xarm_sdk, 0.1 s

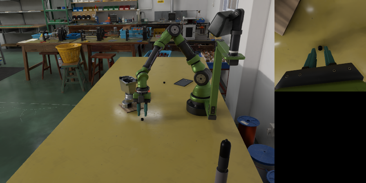R 339 152 38, 0 17 -98, -100 0 0, 28. Camera 173 1244 648, 16 -91 -39, -99 -16 -4
arm.set_servo_cartesian([339.1, 152.2, 38.2, 179.8, 10.0, -90.3])
arm.set_gripper_position(254)

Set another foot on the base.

arm.set_servo_cartesian([339.5, 159.1, 32.6, 179.8, 10.0, -90.3])
arm.set_gripper_position(230)
